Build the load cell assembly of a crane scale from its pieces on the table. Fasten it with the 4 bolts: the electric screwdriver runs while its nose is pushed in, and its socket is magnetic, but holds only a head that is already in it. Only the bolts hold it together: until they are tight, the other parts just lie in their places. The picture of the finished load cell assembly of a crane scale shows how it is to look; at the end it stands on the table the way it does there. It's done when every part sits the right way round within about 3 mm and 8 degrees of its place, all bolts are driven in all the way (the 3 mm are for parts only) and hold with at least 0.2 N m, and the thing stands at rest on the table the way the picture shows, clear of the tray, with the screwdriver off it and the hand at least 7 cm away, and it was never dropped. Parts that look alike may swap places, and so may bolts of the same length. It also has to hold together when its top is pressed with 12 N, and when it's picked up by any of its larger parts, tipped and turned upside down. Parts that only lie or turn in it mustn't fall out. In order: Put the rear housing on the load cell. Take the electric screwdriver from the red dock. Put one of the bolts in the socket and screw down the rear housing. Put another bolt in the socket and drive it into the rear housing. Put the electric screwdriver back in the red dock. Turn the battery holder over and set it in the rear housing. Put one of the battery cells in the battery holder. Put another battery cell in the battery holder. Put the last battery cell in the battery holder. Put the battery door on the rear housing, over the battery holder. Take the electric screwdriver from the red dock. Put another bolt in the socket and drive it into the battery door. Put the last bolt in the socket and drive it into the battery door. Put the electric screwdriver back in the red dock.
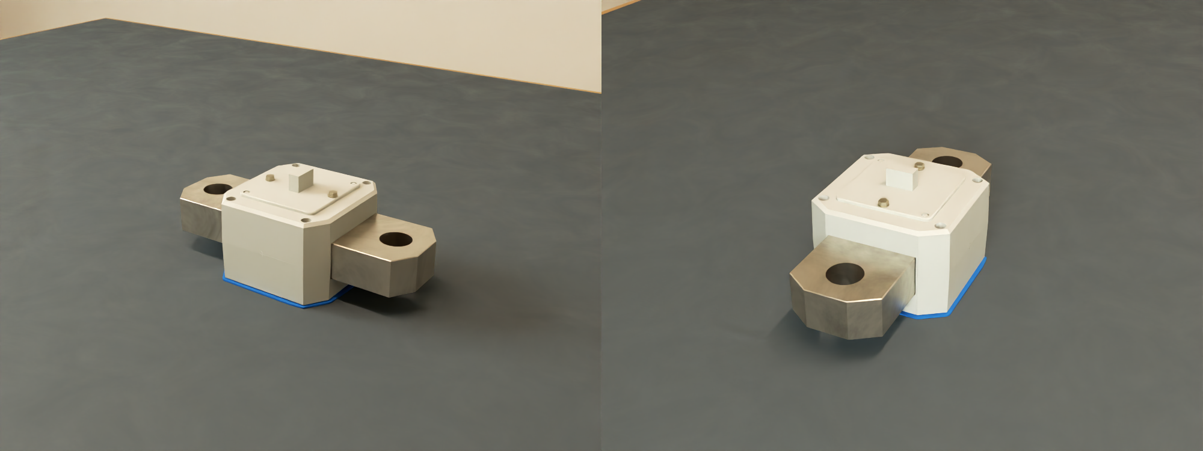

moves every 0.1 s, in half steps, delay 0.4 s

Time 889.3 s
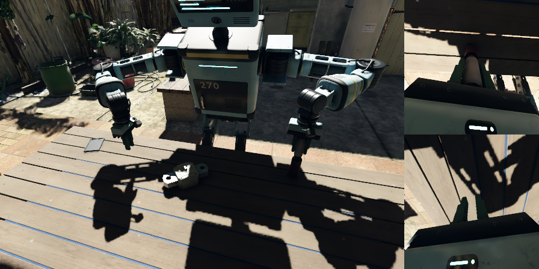C534 R414646452500600500473500404018e380585522 L590641429500600500410500544033e655577468

hold
L500498500
hold
hold
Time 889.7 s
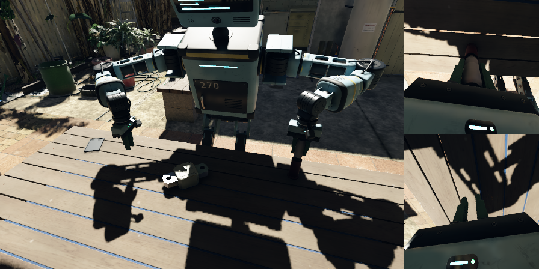C534 R414646452500600500473500404018e380585522 L590643429501600500410501544033e655578468

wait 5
L498500501500500500519
hold
hold
hold
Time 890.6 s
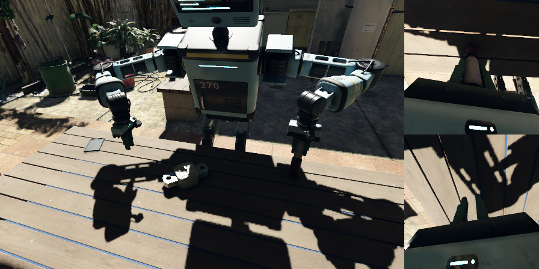C534 R414646452500600500473500404018e380585522 L590643429500600500410500544033e655578468

L500490500
L500466500
L500440500
L499418498
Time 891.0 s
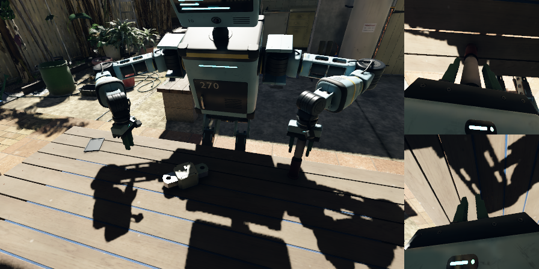C534 R414646452500600500473500404018e380585522 L590643429500600500410500544052e655578468

L499414498
L500430500
L500456500
hold
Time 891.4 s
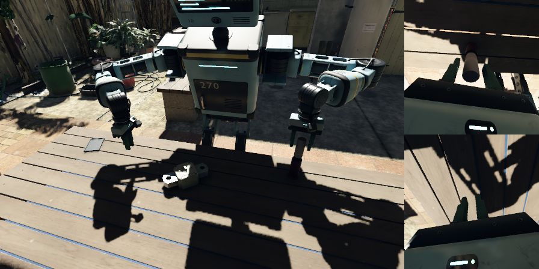C534 R414646452500600500473500404018e380585522 L590633429500600500410500544052e656577469

L500496500
hold
hold
hold
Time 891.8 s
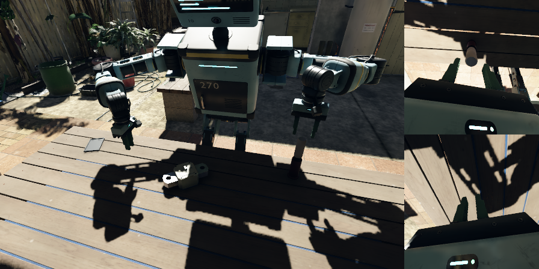C534 R414646452500600500473500404018e380585522 L590620429500600500410500544052e655574468

hold
hold
hold
hold
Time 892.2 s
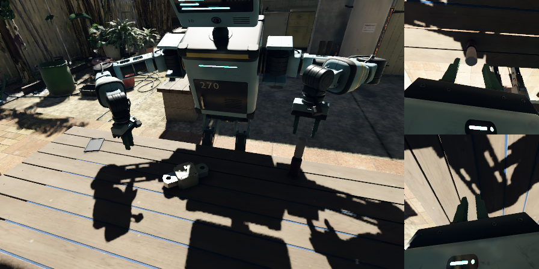C534 R414646452500600500473500404018e380585522 L590620429500600500410500544052e655574468

hold
hold
hold
hold
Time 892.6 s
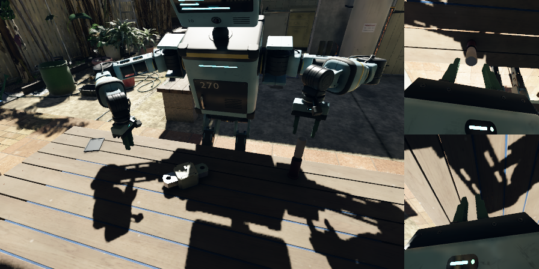C534 R414646452500600500473500404018e380585522 L590620429500600500410500544052e655574468

done
